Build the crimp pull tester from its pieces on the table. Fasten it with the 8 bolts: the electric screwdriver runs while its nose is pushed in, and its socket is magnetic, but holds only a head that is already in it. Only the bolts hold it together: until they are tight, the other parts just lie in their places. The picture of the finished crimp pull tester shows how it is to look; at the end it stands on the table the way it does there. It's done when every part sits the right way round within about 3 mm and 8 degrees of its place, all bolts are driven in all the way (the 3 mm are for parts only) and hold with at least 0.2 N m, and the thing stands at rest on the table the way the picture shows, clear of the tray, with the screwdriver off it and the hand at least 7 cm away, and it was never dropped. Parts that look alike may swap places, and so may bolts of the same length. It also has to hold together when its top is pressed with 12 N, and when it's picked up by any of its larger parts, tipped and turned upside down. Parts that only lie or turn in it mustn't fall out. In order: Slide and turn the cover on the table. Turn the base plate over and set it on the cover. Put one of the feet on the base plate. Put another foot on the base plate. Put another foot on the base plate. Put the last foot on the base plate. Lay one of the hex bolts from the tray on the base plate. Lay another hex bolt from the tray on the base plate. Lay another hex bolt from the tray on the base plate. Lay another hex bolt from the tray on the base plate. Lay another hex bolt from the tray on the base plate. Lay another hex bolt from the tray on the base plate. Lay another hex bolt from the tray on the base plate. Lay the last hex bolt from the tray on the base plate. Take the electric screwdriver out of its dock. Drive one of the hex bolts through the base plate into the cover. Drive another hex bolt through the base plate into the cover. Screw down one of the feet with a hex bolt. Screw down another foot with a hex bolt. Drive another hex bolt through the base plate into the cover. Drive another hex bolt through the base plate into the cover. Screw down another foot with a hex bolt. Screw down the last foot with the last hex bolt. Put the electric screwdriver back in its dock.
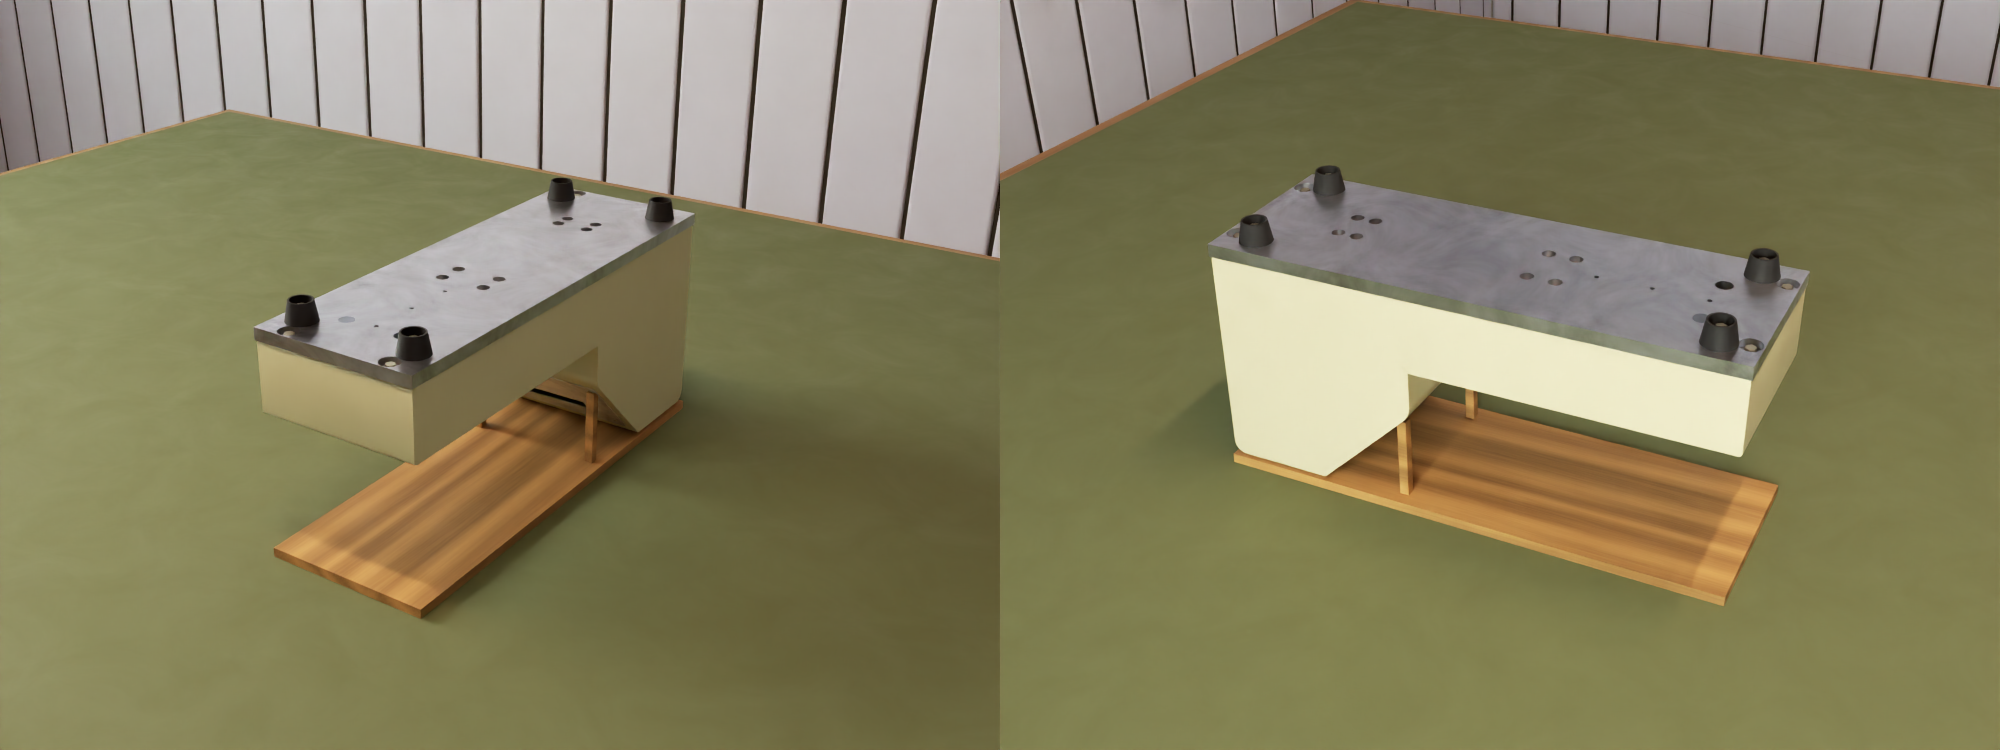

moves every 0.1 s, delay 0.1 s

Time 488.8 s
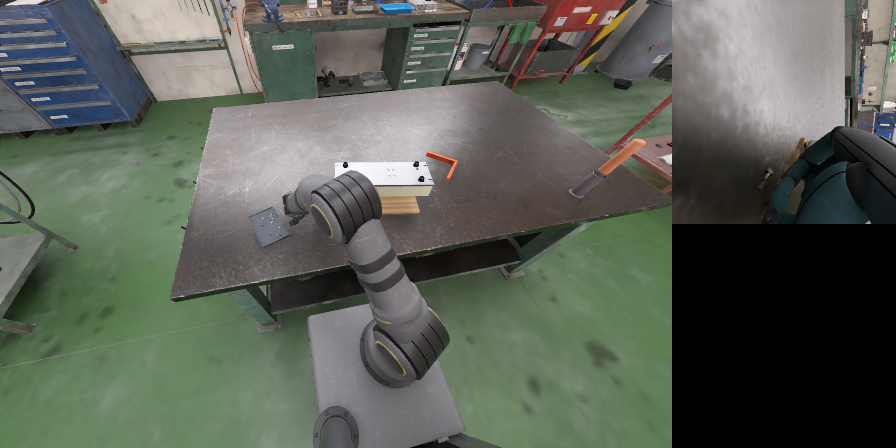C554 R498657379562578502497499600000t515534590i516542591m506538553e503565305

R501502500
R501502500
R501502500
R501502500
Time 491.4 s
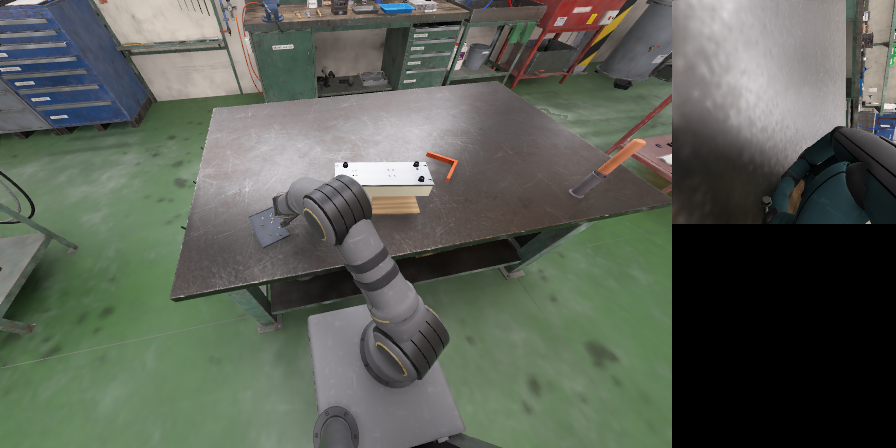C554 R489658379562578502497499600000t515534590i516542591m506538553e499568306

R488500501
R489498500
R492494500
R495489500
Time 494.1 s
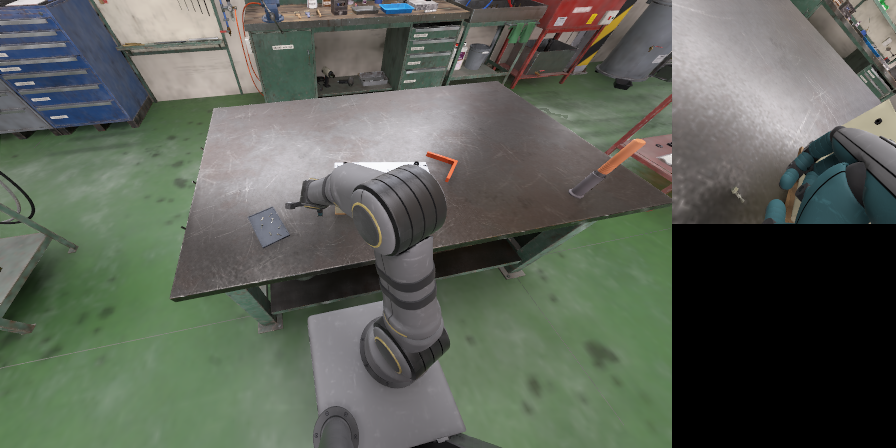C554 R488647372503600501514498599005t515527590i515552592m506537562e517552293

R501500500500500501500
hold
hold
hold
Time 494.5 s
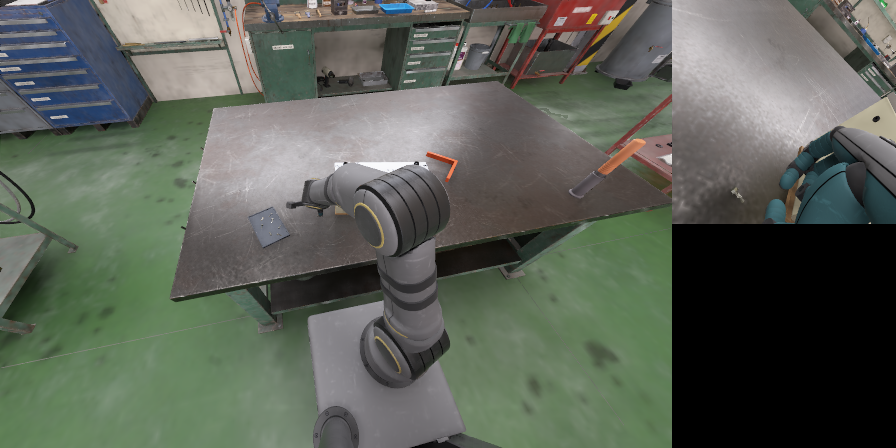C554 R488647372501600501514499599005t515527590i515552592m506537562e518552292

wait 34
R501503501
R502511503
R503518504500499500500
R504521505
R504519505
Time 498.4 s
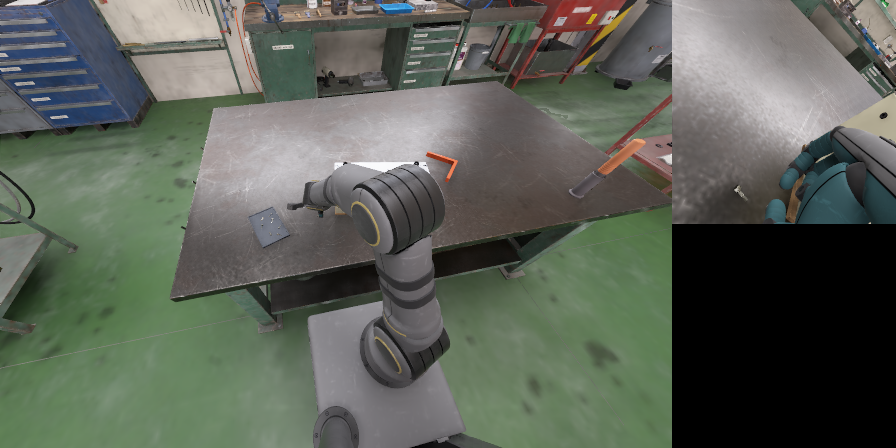C554 R489650372501600501514499599005t515527590i515552592m506537562e516553294

hold
hold
R501501501
hold
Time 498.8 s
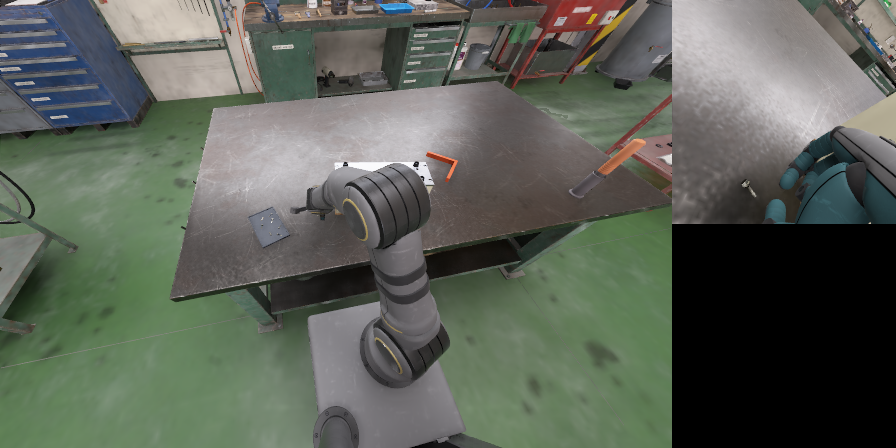C554 R489655373501600501513499599005t515527590i515552592m506537562e514555296

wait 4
R500500500
R496503501
R492506501
R491508501
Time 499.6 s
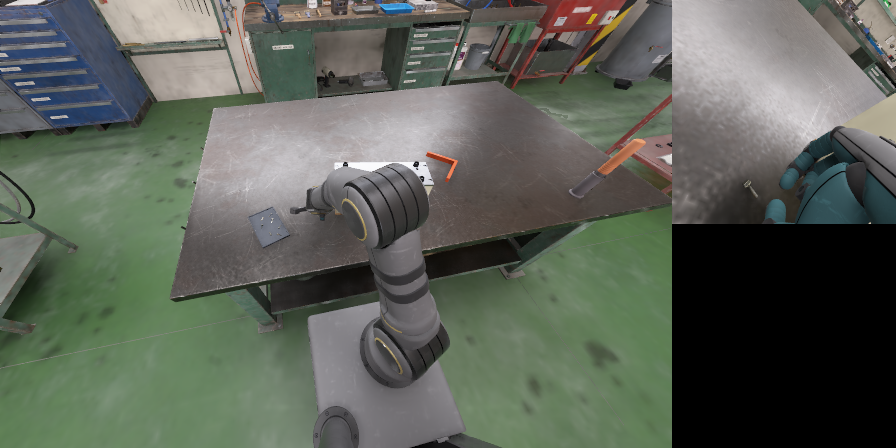C554 R488656373501600501513499599005t515527590i515552592m506537562e513555297

R492509501
R496507501
hold
hold
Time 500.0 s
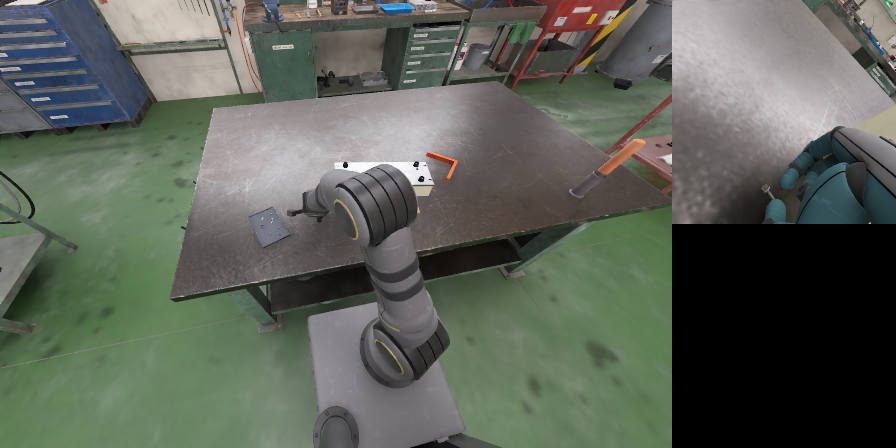C554 R486658374501600501513499599005t515527590i515552592m506537562e512556298

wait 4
R501501500
R501502499
R500503499
R500503500
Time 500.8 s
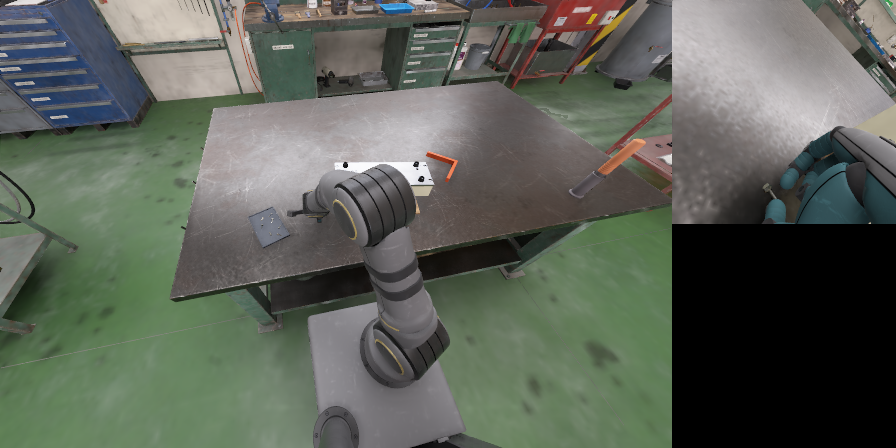C554 R486659373501600501513498599005t515527590i515552592m506537562e511557298

R500503500
R501503501
R501503500
R501500500
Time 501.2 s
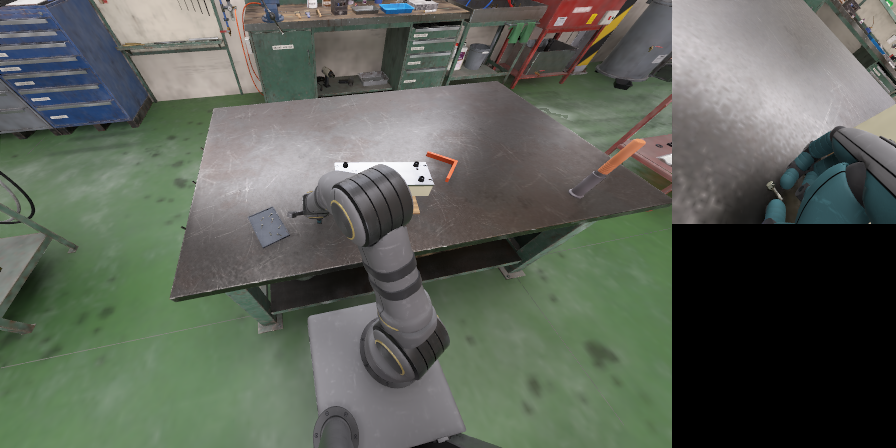C554 R486660374501600501513498599005t515527590i515552591m506537562e511557299

R500499500
hold
hold
hold
hold
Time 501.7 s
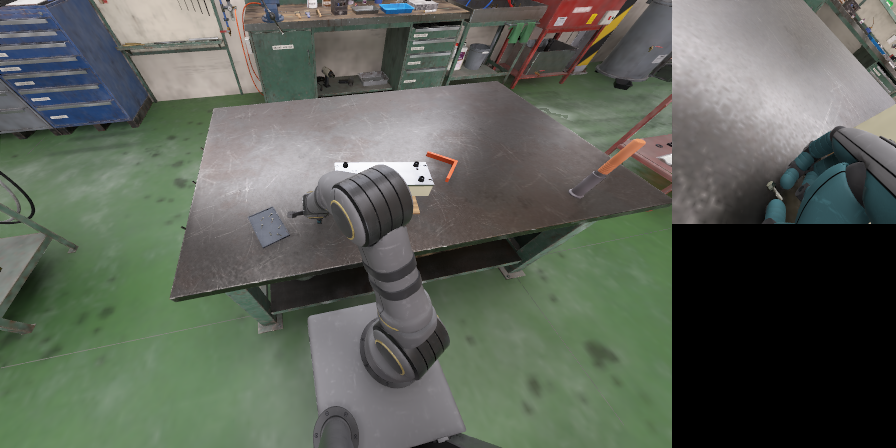C554 R486659374501600501513498599005t515527590i515552592m506537562e510557299

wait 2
Rt500501500
Rt500505500i500495500
hold
Ri500495500
Rt500503500i501495500
Ri501495500
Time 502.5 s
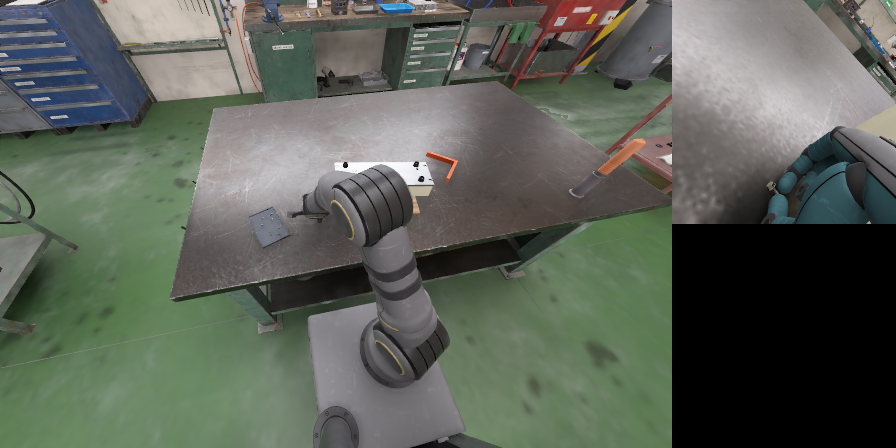C554 R486659374501600501513498599000t515531590i515547592m506537562e510557299

Rt500503500i501495500
Rt500503500
R501501500t500500499i500499499
R501501500t500502498i500497498m500500499
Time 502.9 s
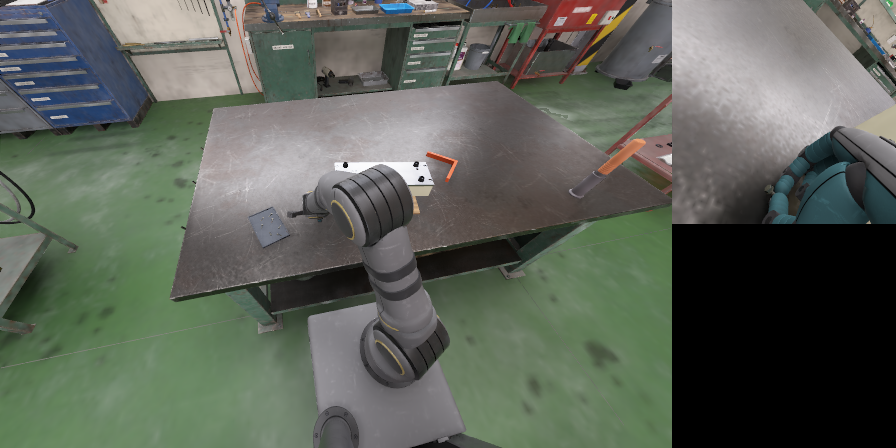C554 R486659374501600501513498599000t514533591i516544592m506537562e511557299

Rt501504497i501495496m500500497
Rt501505497
Rt501506497i501494497m500500497
R500499501m500500497
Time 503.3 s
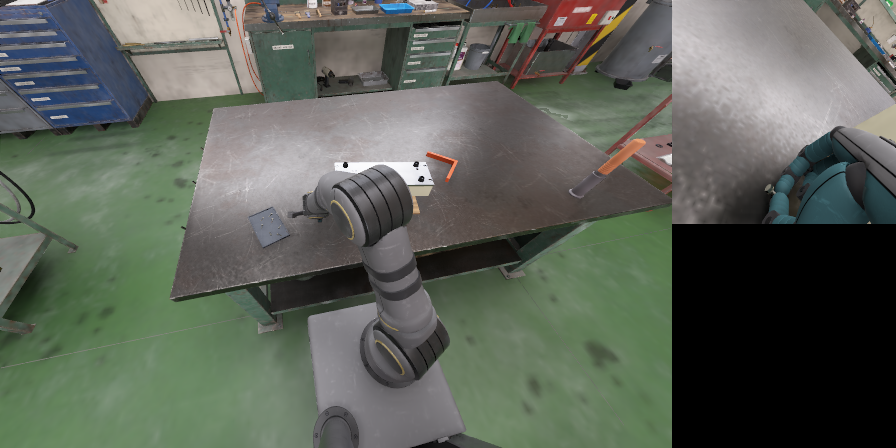C554 R487660374501600501513498599000t514532590i516544592m506537559e510557299

hold
Rt501504498i501495497m500500497
Rt501505498
Rm500500497
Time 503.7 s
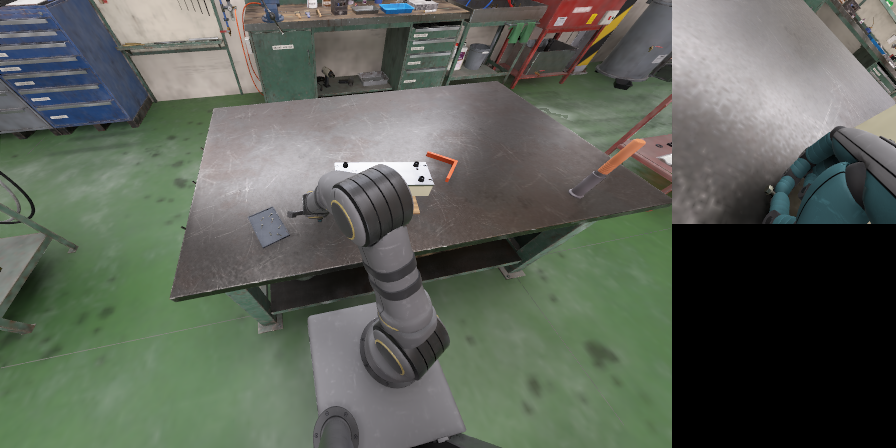C554 R486659374501600501513499599000t514533590i516543592m506537556e511557299

hold
R501499500m500500498e493500495
R500492500m500501498
R500486500i501494496
R500486500
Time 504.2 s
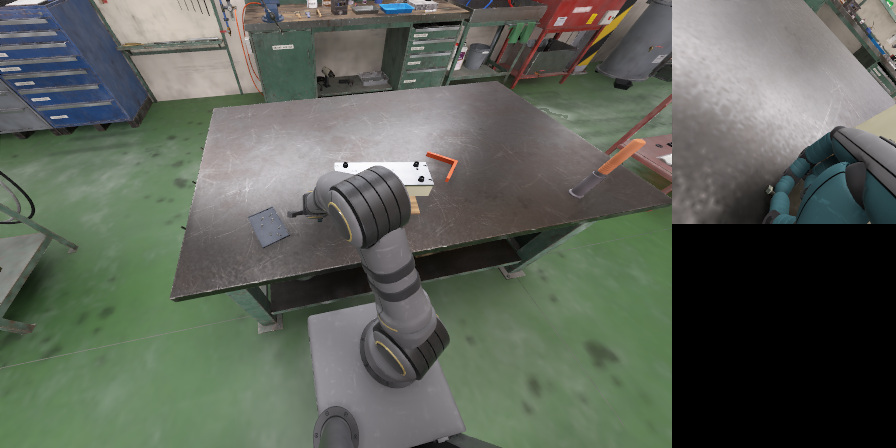C554 R486659373501600501513499599000t514533590i516543592m506537554e509557298

R500491500
hold
hold
hold
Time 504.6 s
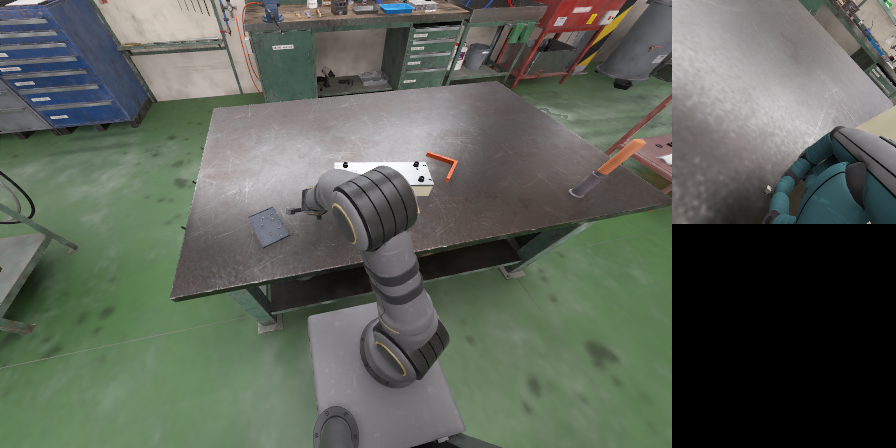C554 R486655373501600501513499599000t514533590i516543592m506538553e511556296

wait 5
R501497501
R502487501
R503474501
R504459501500499501500
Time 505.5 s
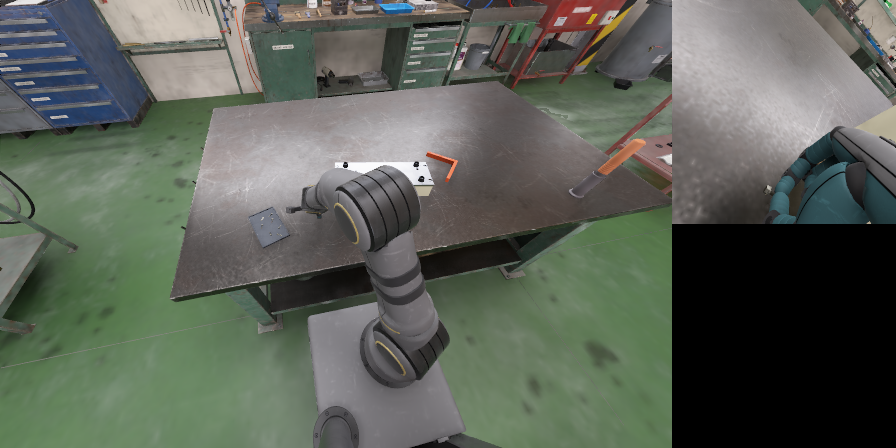C554 R487654374501600501513499599000t514533590i516543592m506538553e512555296

R505449501
R507442502500498502500
R508439502500498502500
R508437503500498503500
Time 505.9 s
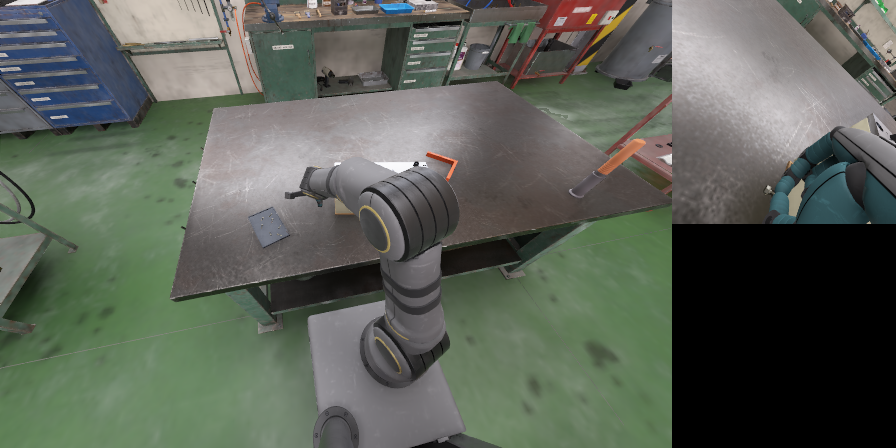C554 R488635374500600502512498599000t514533590i516543592m506538553e521550288

R510439504500497503500
R515446507500495505500
R521459509500493507500
R528482511500491509500
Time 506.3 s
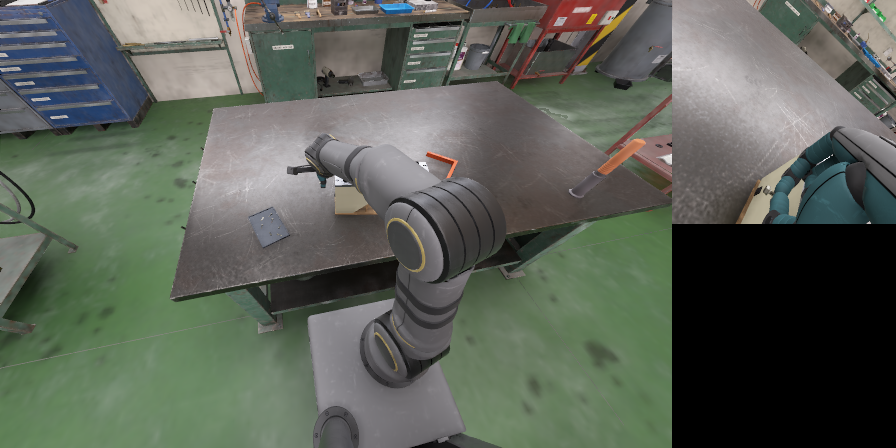C554 R491618375496600502508499600000t514533590i516543592m506538553e525548283

R529502511500491510500
R523517508500493507500
R513519505i501495497
R505515502
